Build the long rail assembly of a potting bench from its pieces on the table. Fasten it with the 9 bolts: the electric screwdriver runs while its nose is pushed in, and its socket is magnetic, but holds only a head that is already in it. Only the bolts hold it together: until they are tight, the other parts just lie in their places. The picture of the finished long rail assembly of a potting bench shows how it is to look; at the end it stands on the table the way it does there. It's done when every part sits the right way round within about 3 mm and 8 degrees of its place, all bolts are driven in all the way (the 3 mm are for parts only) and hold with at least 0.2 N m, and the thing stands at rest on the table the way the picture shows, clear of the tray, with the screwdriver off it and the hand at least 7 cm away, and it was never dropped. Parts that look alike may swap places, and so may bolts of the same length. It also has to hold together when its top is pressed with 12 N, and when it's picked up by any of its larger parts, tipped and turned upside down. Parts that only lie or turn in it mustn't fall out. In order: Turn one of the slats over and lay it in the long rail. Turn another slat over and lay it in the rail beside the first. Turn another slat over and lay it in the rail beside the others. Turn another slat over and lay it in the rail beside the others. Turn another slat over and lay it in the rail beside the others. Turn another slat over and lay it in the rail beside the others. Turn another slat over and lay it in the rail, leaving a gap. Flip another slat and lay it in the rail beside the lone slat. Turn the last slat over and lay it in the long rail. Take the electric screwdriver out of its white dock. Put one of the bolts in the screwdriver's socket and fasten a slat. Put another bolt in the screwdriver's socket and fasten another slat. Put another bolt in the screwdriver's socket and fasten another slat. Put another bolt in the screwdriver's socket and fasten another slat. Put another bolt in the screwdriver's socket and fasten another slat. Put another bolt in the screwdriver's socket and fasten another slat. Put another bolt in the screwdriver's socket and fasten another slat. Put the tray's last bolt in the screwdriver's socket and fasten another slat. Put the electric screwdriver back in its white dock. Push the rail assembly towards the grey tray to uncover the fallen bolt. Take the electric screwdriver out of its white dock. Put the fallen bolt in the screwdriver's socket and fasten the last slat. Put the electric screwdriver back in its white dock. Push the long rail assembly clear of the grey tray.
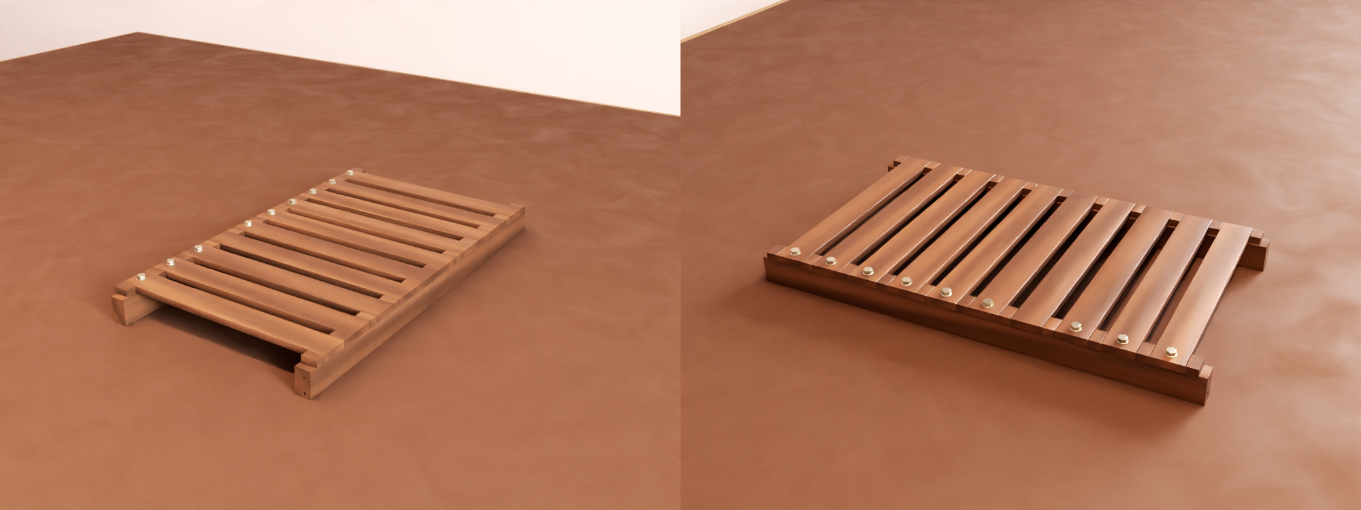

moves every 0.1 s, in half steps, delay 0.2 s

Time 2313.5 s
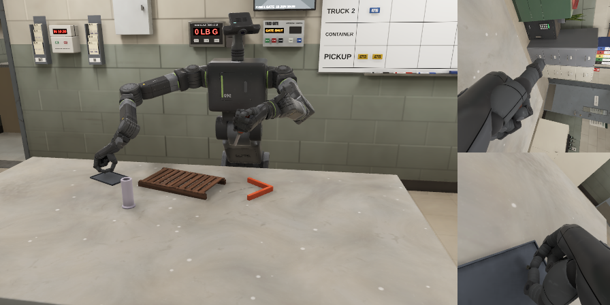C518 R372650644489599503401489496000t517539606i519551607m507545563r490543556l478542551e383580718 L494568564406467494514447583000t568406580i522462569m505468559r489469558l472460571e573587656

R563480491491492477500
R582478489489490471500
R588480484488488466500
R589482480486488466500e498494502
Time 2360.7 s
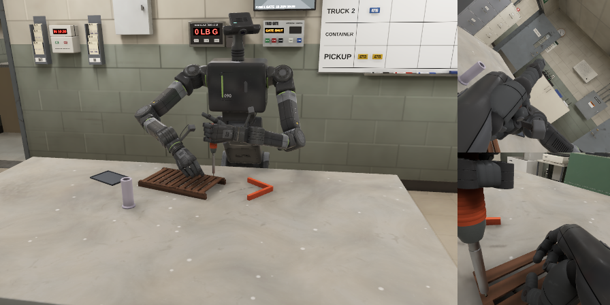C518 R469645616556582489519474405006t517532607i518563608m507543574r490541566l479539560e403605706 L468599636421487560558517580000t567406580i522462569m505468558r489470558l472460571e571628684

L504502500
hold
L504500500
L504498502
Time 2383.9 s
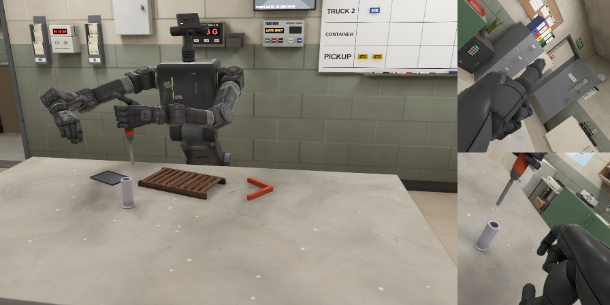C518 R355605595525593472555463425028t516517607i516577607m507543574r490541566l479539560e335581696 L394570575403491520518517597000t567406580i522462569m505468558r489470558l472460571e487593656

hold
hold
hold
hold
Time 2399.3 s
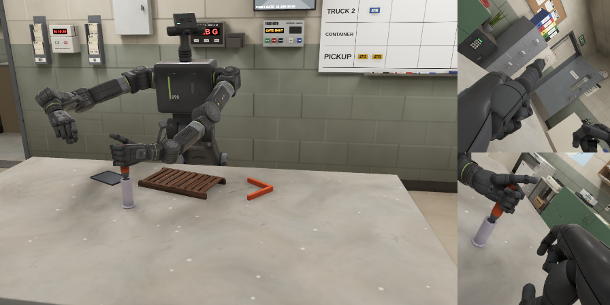C518 R352605595525593472555463426028t516517607i516577607m507543574r490541566l479539560e331581695 L389603574403489521519518597000t567406580i522462569m505468558r489470558l472460571e475592659

L502496502500488500500
L502498502500486500500e513522508
L500498500500486500500
L500498502500488500500
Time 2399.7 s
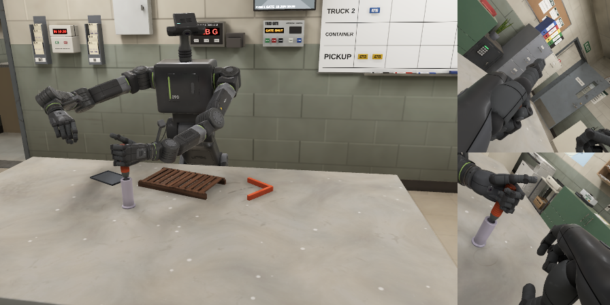C518 R352605595525593472555463426028t516517607i516577607m507543574r490541566l479539560e331581695 L389603574401489513511518598000t567406580i522462569m505468558r489470558l472460571e478599660

L500500502500490500500
L500504502500492498500e502508502
L502506502
L504506502
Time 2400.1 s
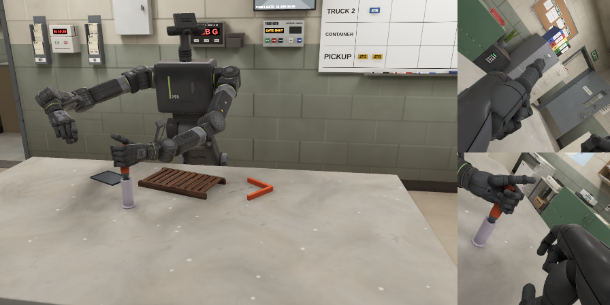C518 R352605595525593472555463426028t516517607i516577607m507543574r490541566l479539560e331581695 L389604573401489505503517598000t567406580i522462569m505468558r489470558l472460571e480603662

L504506502e494492497
L502506502
L502508502
L502508504
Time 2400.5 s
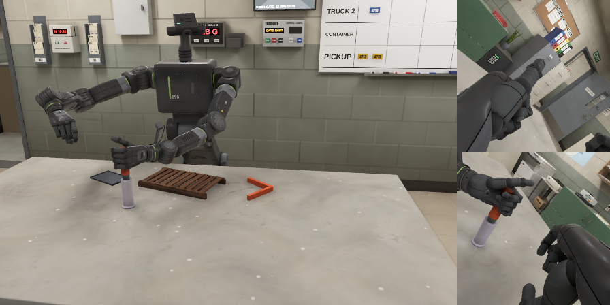C518 R352605595525593472555463426028t516517607i516577607m507543574r490541566l479539560e331581695 L389606572401490504502518598000t567406580i522462569m505468558r489470558l472460571e480603662

L501508506
L504496504500500500500
L502494504
hold
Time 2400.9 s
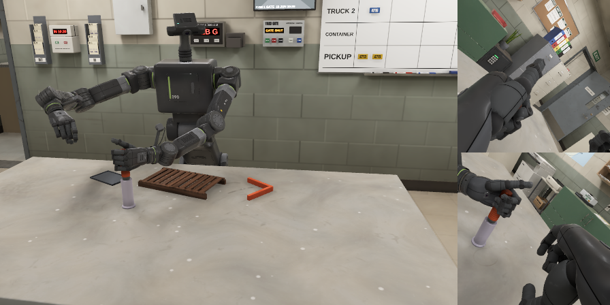C518 R352605595525593472555463426028t516517607i516577607m507543574r490541566l479539560e331581695 L389608572401490504502518598000t567406580i522462569m505468558r489470558l472460571e479603662

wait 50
Li501499496m500498496
L500496504502498502500i501498498m500496500r500497500l500499498
Li500493504m500490512r500492510l499497500
Li500488508m500481522r499485517l499495497
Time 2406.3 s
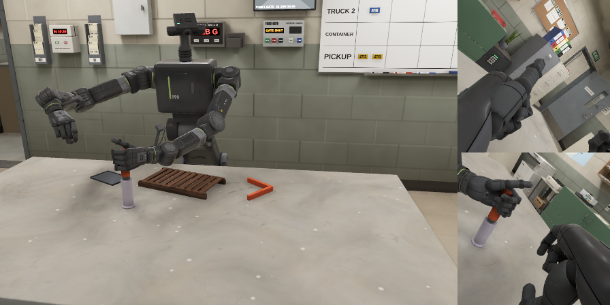C518 R352605595525593472555463426028t516517607i516577607m507543574r490541566l479539560e331581695 L389607572401490504503518598000t567406580i522462569m505468558r489470558l472460571e479603662

Li500487508m500479522r499483516l499495498
Li501490504m500481514r499485510l499496497
Lt499500500i501492500m500492503r500489504l499496494
Li501488510m500492512r500487512l499493503
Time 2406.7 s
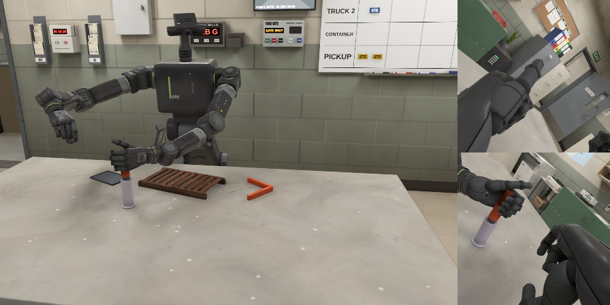C518 R352605595525593472555463426028t516517607i516577607m507543574r490541566l479539560e331581695 L389607572401490504502518598000t565404580i522452578m506453579r488458574l471455573e479603662

Li500488510m500496511r499483516l499493504
Li500489508m500494509r499491512l499493505
Li500498503m500498502r500501501l499496502
Li500492510m500489511r500497506l499492507
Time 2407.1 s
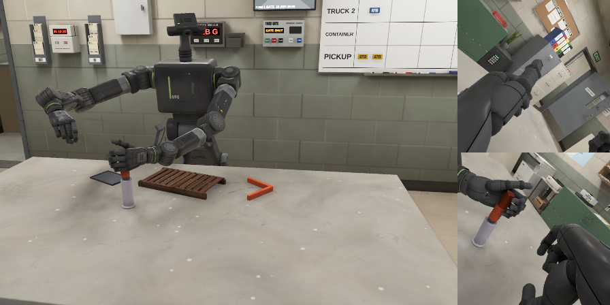C518 R352605595525593472555463426028t516517607i516577607m507543574r490541566l479539560e331581695 L389607572401490504502518598000t564404580i523440588m505441592r487441588l470448576e479603662

Li501486513m500481515r500485513l498487512
Li501487510m500483512r500486513l499490511
Li500491505m500487506r500488507l499494506
Li500496502m500493503l500498502
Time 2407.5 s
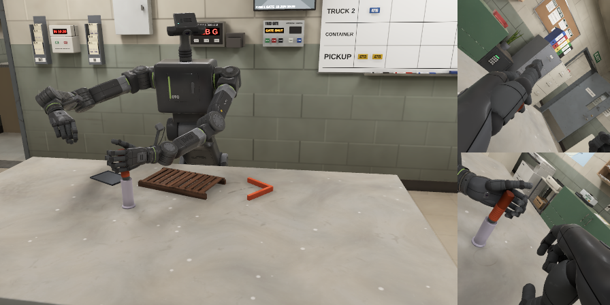C518 R352605595525593472555463426028t516517607i516577607m507543574r490541566l479539560e331581695 L389607572401490503501518598000t564404580i523429599m505430605r487433599l469438585e479603662

hold
hold
hold
L508496499
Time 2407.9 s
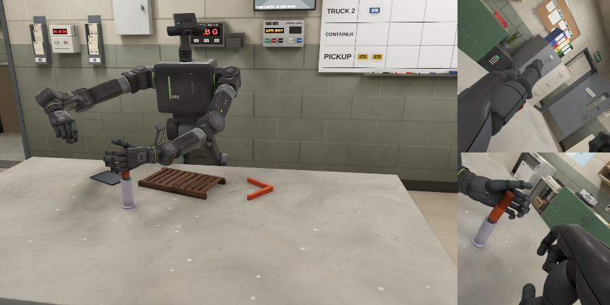C518 R352605595525593472555463426028t516517607i516577607m507543574r490541566l479539560e331581695 L389607572401490503501518598000t564404580i523420604m505416611r487421606l468432591e479603662

L519496492
L544498487
L574500491
L595504495
L605504498e578532507
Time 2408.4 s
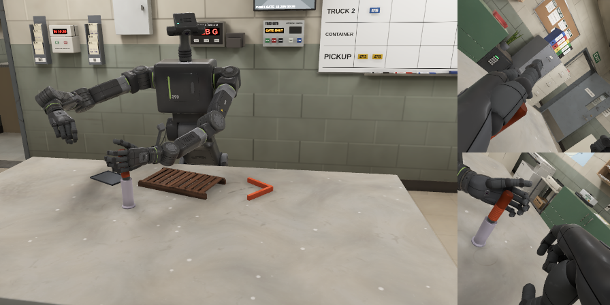C518 R351605595525593472555463426028t516517607i516577607m507543574r490541566l479539560e331581695 L392607571401489504502518598000t564404580i523420604m505416611r487421606l468432591e481603662

L586500502498504498500
L553492510493508495500
L536484520485514490500
L539478531479518488500
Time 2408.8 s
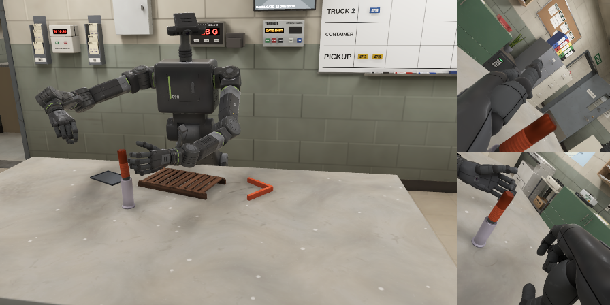C518 R352605595525593472555463426028t516517607i516577607m507543574r490541566l479539560e331581695 L411608570401490504502518598000t564404580i523420604m505416611r487421606l468432591e497609663

L548470534478522485500e549494498
L554470537476524483500
L552470536476524483500
L548468538474524483500
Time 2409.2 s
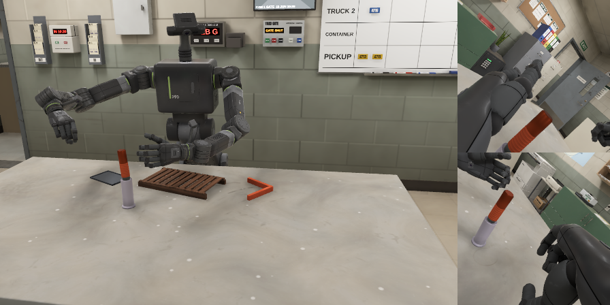C518 R352605595525593472555463426028t516517607i516577607m507543574r490541566l479539560e331581695 L420605575401500516516530594000t564404580i523420604m505416611r487421606l468432591e507608662

L546468538474524483500
L548468536476524483500
L548470536476524483500
L546472538476524483500
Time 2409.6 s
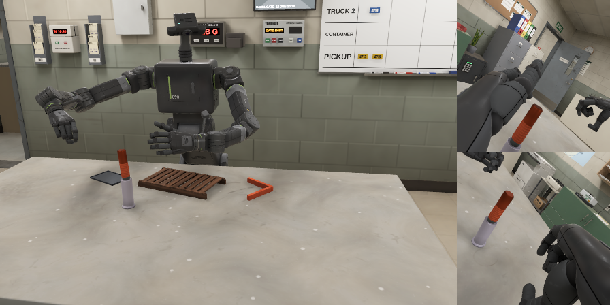C518 R352605595525593472555463426028t516517607i516577607m507543574r490541566l479539560e331581695 L430600583407517531536543583000t564404580i523420604m505416611r487421606l468432591e517604661

L546472540476524483500
L546474538476524483500
L546480534476524483500
L543486529476524483500
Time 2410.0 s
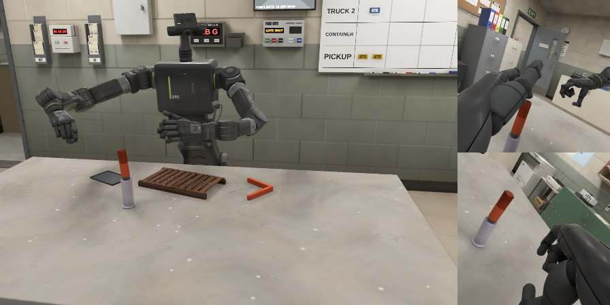C518 R352605595525593472555463426028t516517607i516577607m507543574r490541566l479539560e331581695 L441595591416535542554550567000t564404580i523420604m505416611r487421606l468432591e525598661

L543494527476524483500
L541500525476524483500
L544508523476524483500
L542512519474524483500
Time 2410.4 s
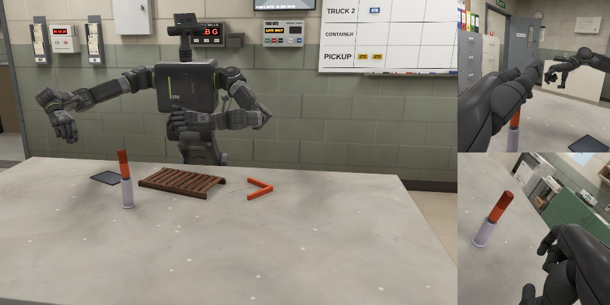C518 R352605595525593472555463426028t516517607i516577607m507543574r490541566l479539560e331581695 L451594597429553547570553547000t564404580i523420604m505416611r487421606l468432591e529593659

L542520517474524483500e505472493
L543524515476524483500
L541532513476522483500
L539536511476522483500
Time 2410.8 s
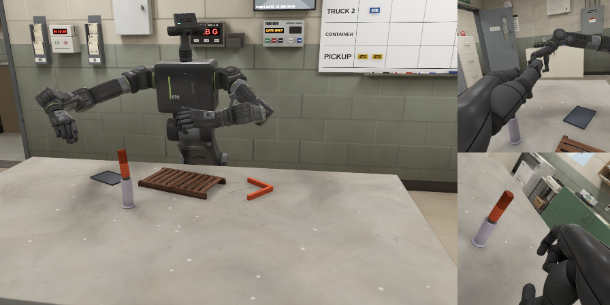C518 R352605595525593472555463426028t516517607i516577607m507543574r490541566l479539560e331581695 L460597600445569546583550525000t564404580i523420604m505416611r487421606l468432591e531588658

L539542509476524481500
L540546505476524481500e495480493
L540550503476524483500
L542550503474524483500
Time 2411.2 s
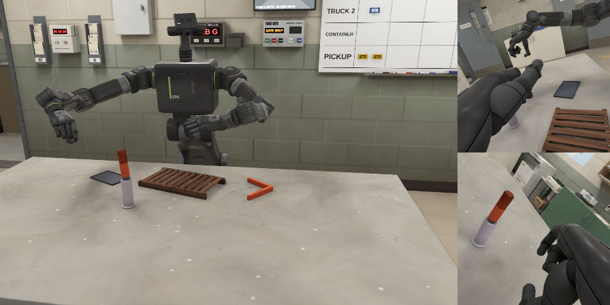C518 R352605595525593472555463426028t516517607i516577607m507543574r490541566l479539560e331581695 L469606601461583541591541502000t564404580i523420604m505416611r487421606l468432591e531585658

L540552505474524483500
L538552506476522481500
L538554506476522481500
L538554504476524483500
